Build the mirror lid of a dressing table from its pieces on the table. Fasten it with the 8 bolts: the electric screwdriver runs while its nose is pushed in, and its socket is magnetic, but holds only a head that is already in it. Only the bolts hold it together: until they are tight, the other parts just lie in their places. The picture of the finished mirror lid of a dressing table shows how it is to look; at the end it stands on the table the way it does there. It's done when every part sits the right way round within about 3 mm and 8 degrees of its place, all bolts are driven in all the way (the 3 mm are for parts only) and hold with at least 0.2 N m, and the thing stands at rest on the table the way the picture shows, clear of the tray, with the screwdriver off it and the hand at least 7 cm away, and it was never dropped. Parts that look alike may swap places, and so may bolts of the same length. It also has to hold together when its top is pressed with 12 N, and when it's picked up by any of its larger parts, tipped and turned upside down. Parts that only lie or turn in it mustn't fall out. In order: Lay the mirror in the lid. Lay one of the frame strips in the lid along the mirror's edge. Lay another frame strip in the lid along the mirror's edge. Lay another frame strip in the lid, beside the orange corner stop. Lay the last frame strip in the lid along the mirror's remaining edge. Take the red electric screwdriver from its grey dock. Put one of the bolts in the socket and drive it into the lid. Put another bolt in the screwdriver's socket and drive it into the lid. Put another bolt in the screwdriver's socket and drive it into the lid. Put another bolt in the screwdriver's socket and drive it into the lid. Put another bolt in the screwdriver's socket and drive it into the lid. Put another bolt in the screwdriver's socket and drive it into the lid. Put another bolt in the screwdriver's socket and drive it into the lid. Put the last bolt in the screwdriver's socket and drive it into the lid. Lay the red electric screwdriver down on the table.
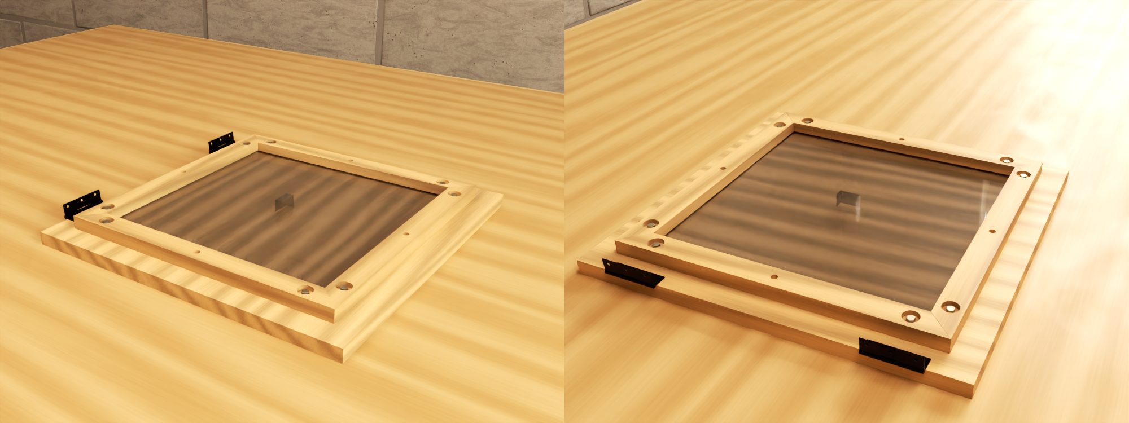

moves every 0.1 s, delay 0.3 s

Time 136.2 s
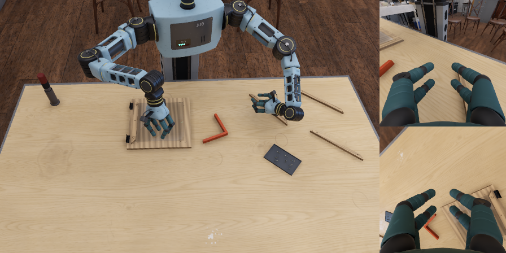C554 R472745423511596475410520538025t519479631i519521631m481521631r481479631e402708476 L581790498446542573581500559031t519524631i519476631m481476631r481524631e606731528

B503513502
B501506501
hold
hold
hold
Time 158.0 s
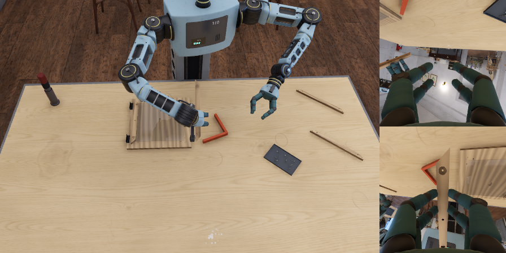C554 R503755445520581556403523501014t519485630i519515631m481515630r481485631e438720467 L569760457458538418591516461035t519526632i519474631m481474631r481526631e636717562

R486516501493479496500 L515492502512484504500
R485516501492479495500 L514493502512485504500
R484516501492479495500 L515492502512485504500
R484516501493478496500 L515492502512484504500
R484516501493479496500 L516492502512484504500
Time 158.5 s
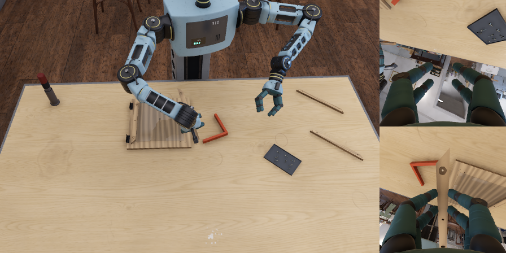C554 R495763445508585551410528467014t519485630i519515631m481515630r481485631e437721468 L576757457475551418596527488035t519526632i519474631m481474631r481526631e636715564

R485515501493479496500 L515492502513484504500
R485516501493479496500 L515491502513484504500e499490491
R485516501493478496500 L515492503512484504500
R485515501493479496500 L515492502512484504500
R485515501493479495500 L515493501512484504500
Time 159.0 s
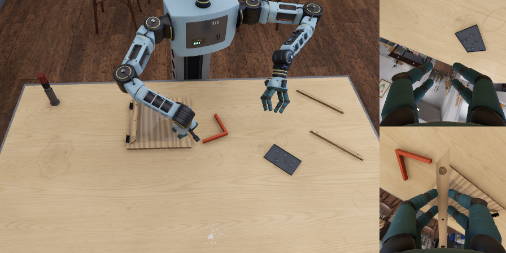C554 R488771444499591542428529437014t519485630i519515631m481515630r481485631e432723470 L583754457490565425593533516035t519526632i519474631m481474631r481526631e636712563

R485514502493479495500 L515492501512484504500
R485514502493478495500 L515492501512484504500
R485514502493479496500 L516492501512484504500
R486515501493479496500 L515492501513484504500e495489484
R486515501493479496500e485502508 L515492501513484504500
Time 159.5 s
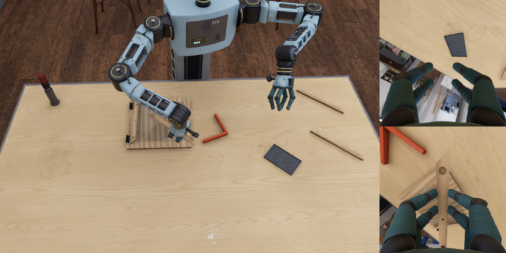C554 R480778443494595531455525415014t519485630i519515631m481515630r481485631e426724472 L590751457502578437584533544035t519526632i519474631m481474631r481526631e635709559

R485515501493479496500 L516492500512484504500
R485514502493479496500 L516492501512484504500
R486516503493480496500 L515494502512484504500
R488517502494482496500 L514493503512485504500
R489519501495485497500 L513493502511486504500
